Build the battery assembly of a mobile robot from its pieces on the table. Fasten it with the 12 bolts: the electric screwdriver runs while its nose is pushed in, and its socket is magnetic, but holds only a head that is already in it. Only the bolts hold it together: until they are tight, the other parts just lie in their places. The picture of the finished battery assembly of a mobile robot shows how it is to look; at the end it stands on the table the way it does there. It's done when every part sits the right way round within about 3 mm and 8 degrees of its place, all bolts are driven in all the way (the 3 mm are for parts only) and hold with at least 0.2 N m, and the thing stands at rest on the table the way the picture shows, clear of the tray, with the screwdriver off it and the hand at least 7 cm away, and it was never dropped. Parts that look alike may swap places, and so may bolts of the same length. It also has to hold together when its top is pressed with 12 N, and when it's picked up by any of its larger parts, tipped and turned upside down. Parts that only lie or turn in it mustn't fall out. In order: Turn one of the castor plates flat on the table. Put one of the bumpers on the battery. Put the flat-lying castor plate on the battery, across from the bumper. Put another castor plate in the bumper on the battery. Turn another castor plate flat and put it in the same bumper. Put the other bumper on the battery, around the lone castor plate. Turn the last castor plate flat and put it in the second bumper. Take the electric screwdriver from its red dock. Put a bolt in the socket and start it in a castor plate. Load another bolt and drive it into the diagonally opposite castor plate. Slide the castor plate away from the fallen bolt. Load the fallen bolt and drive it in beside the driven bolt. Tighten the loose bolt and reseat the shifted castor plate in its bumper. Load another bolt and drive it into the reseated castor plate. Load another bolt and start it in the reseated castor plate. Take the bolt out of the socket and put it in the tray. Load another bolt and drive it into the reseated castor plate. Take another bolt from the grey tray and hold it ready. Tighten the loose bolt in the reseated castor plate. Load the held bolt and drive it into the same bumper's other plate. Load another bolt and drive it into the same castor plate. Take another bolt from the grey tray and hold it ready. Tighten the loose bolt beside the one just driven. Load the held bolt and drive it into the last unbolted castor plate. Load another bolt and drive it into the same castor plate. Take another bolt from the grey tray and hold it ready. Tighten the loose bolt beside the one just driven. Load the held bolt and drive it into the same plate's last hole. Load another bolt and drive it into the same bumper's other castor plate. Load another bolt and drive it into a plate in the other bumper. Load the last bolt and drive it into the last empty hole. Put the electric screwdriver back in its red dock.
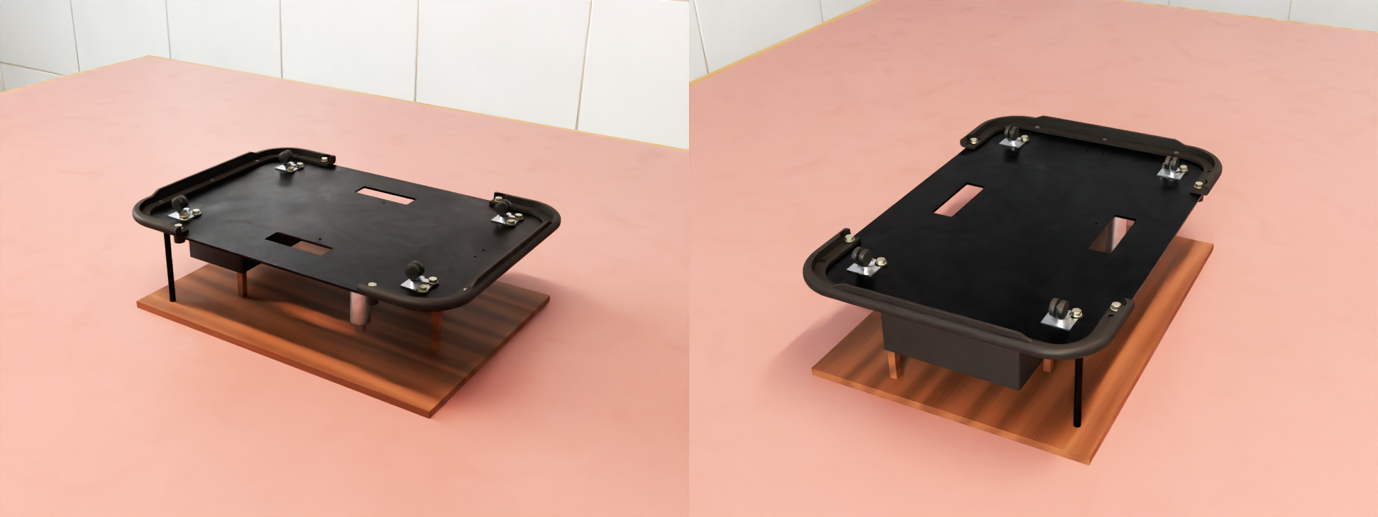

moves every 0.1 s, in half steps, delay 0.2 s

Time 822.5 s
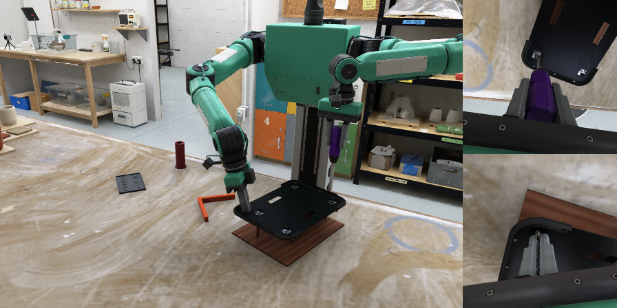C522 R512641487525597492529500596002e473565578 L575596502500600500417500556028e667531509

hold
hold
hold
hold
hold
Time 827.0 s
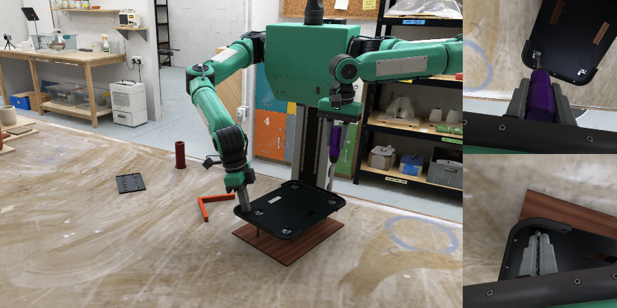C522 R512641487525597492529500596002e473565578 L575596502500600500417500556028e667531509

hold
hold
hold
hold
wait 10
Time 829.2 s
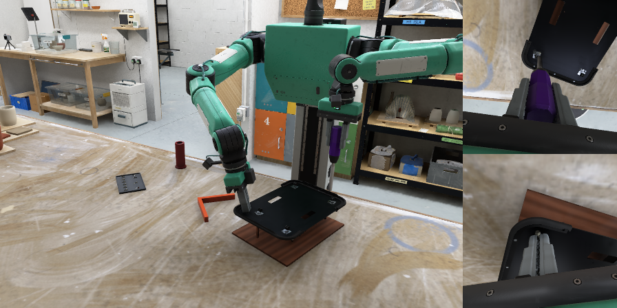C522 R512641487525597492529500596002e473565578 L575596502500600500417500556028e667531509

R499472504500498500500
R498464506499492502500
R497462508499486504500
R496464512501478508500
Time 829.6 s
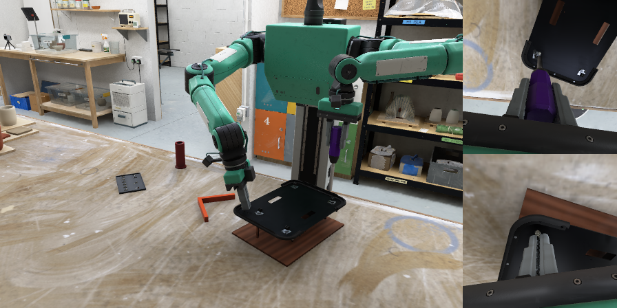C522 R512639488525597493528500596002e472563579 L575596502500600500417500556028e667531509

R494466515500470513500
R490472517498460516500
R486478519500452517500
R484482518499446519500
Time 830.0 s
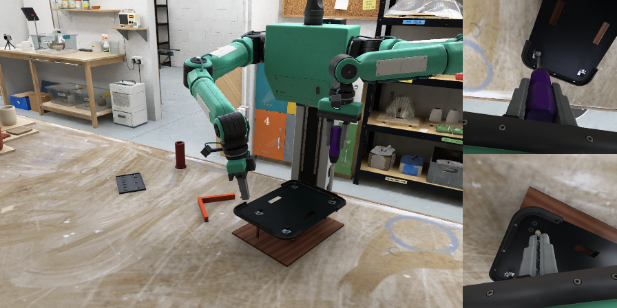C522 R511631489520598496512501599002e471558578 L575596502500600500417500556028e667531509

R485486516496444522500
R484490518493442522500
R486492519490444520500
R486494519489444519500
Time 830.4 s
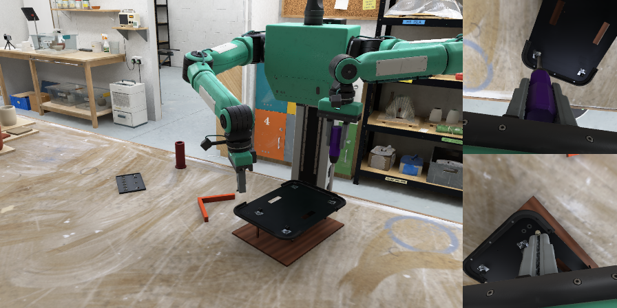C522 R508628493506600499473502596002e471552578 L575596502500600500417500556028e667531509

R486494519487442518500
R487496518485442516500
R486496515485444514500
R488496516483444513500
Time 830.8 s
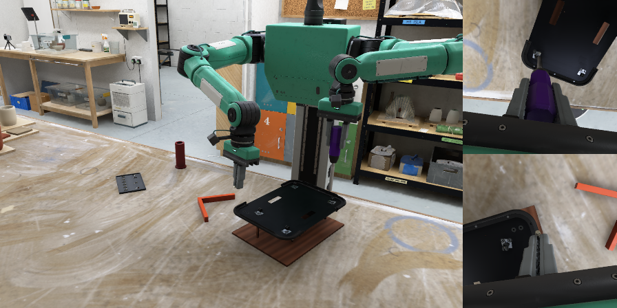C522 R505627496493599491434502576002e466548581 L575596502500600500417500556028e667531509

R488496516480444510500e462486531
R488496516480442507500 Le496498499
R490496517479442505500
R493494517478442503500
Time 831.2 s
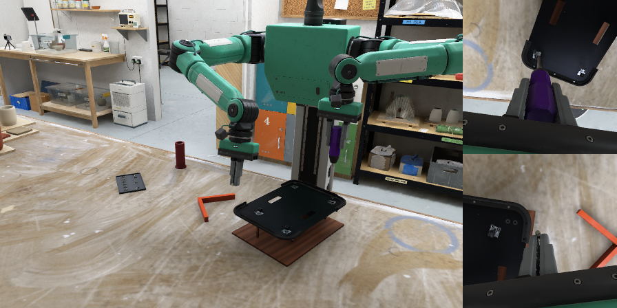C522 R503626499491596474409502541002e458544587 L575596502500600500417500556028e667532509

R495500521477444501500 L499500504
R494496518477444498500
R496496519477442498500
R498496523478442496500
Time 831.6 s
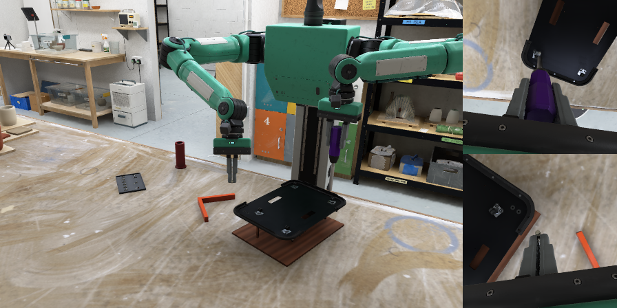C522 R501626502503590457400503498002e448544597 L575596502500600500417500556028e667531509

R498496523480444493500
R497496520480444490500
R500500520481444489500
R499504522484444485500e484598545
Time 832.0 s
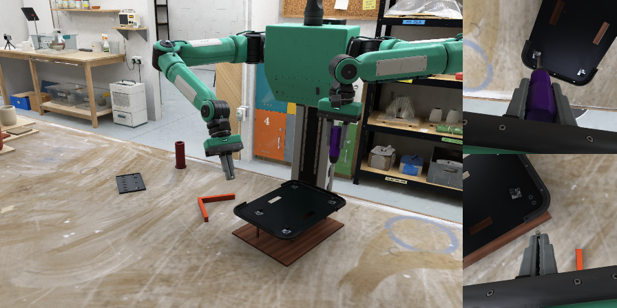C522 R500625506527582449410502455002e439548608 L575596502500600500417500556028e667531510

R499506524485442484500
R500510527486442482500
R501508526488440479500
R503512527491440478500
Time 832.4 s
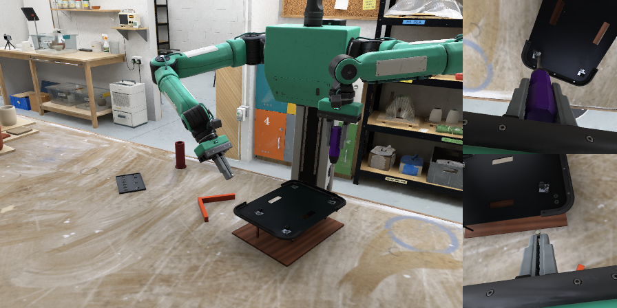C522 R500626510555572457436502423002e435565618 L575596502500600500417500556028e667531510

R504512525492442477500
R502510524494444478500
R499510524494448481500
R499506522496456485500
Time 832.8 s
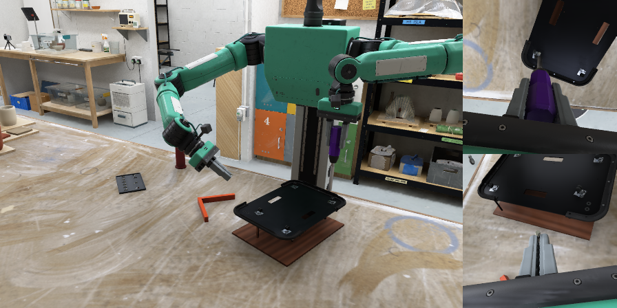C522 R500629516579559482475503403002e440579616 L575596502500600500417500556028e667531510

R499506519497464488500
R499502512499474492500
R500502510499484494500
R500500507500492497500
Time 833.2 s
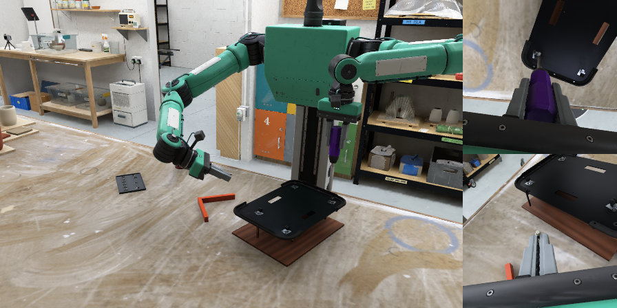C522 R500631520588547508509501400002e448584607 L575596502500600500417500556028e667531510

R499500504500496500500
hold
hold
hold
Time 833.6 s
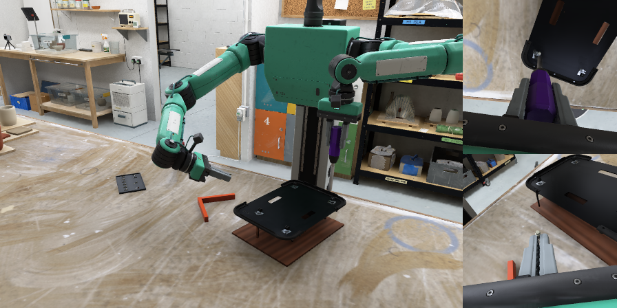C522 R499632521588545515517500401002e451585603 L575596502500600500417500556028e667531510

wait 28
L498496503
L491494506500496500500
L478494509500492500500
L463494513500486500500
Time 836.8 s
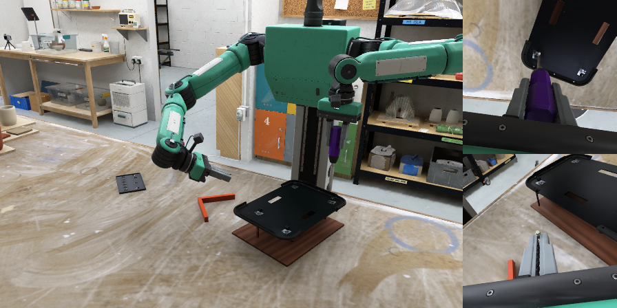C522 R499632521588545516517500402002e451585603 L575596502500600500417500555028e667531510

L446492515500478500500
L431490519500472500500e427482481
L420486521499468502500
L411482523497464500500
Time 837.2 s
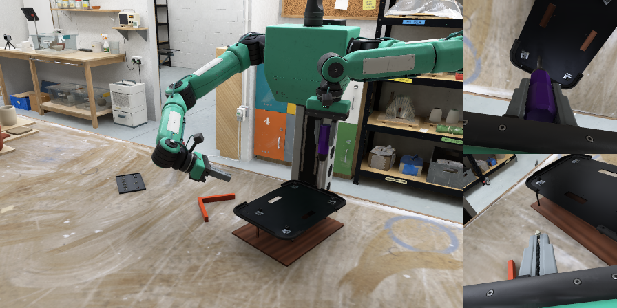C522 R499632520588545516517500401002e451585603 L565595504500600501410500544028e660530507

L405482527500460500500
L399482532500460500500
L399482535499460502500e393482500
L399484535499460502500
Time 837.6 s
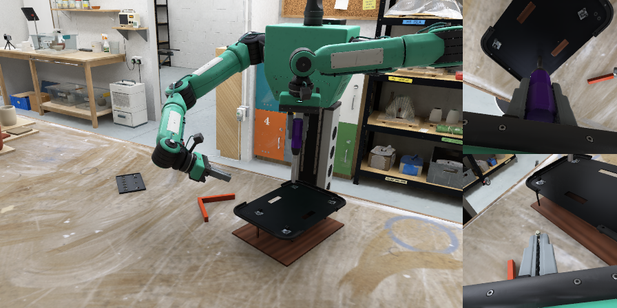C522 R499632521588545516517500402002e452584603 L545592509500600500401500517028e640526504

L403484530499460502500
L404486529500460500500
L409486525500460500500
L416486523499464502500
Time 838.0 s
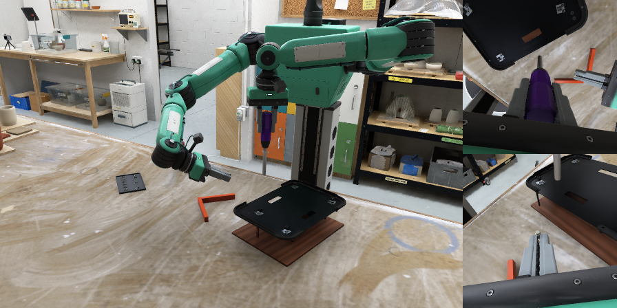C522 R499632521588545516517500402002e452584603 L523589515500600500401500486028e618522505

L427486521499468502500
L443486517499474502500
L458488513499480502500
L473490510500488500500
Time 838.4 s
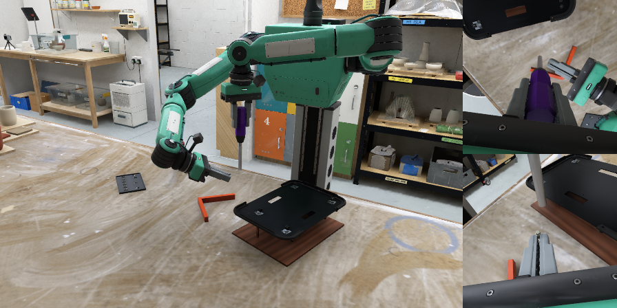C522 R499632521588545516517500402002e452584603 L506587520500600500408500461028e599521509

L485494506500492500500
L495496504
hold
hold
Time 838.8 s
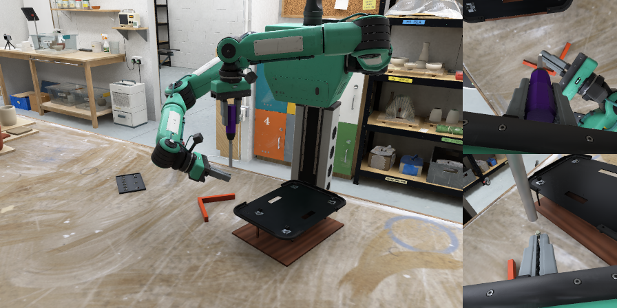C522 R499632521588545515517500402002e452584603 L500586521500600500412500453028e592521512

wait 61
L502498501
L502500501
L502506501
L502512501
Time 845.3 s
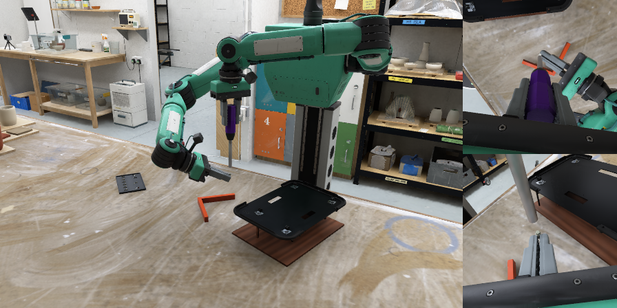C522 R499632521588545515517500402002e452584603 L500586521500600500412500453028e592521512

L502516501
L502516501
L502512501
L503506502
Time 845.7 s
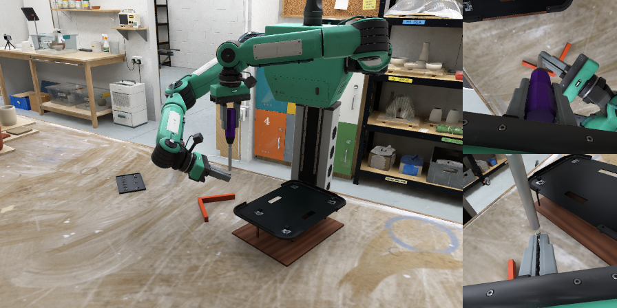C522 R499632521588545515517500402002e452584603 L499590521500600500412500453028e592522512

L503502502
L503500500
L503500500
L503500502500498500500
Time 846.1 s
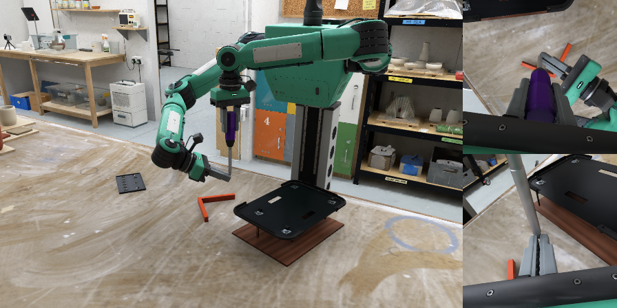C522 R499632521588545515517500402002e452584603 L499592521500600500412500453028e591524512

L503498502500496500500
L500496503500494500500
L499494502500492500500
L500496500499492502500
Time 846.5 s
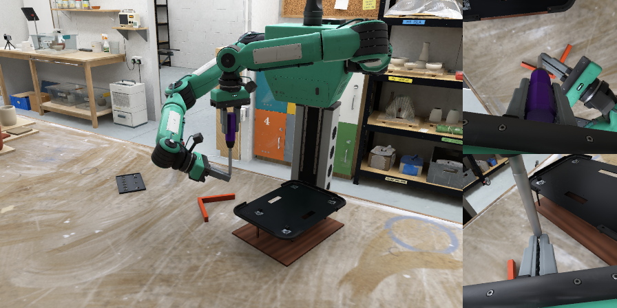C522 R499632521588545516517500402002e452584603 L500593521500600500413500451028e591524512

L503496500
L506496499500504503500
L506494502499512502500
L502496504500518500500
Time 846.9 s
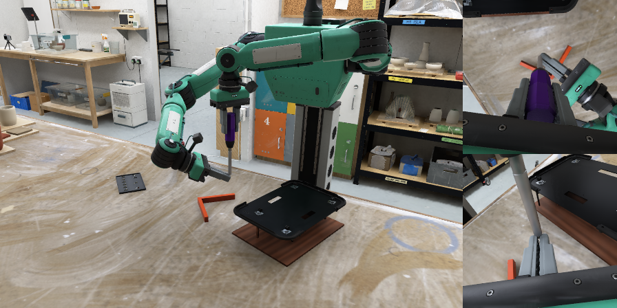C522 R499632521588545515517500401002e452584603 L499593521500600500415500448028e591524512

L499496504500516500500
L500496500500502500500
L501496498500492500500
L503498500499492502500
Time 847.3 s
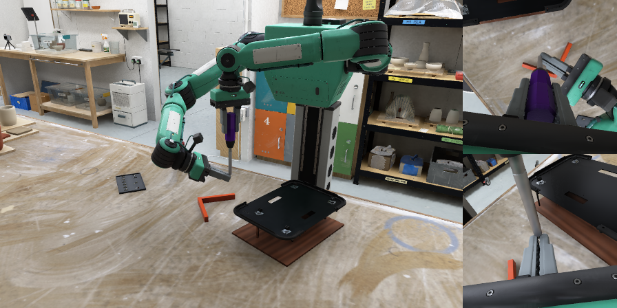C522 R499632521588545516517500402002e452584603 L499593521500600500410500457028e591524511

L503498502
hold
hold
hold
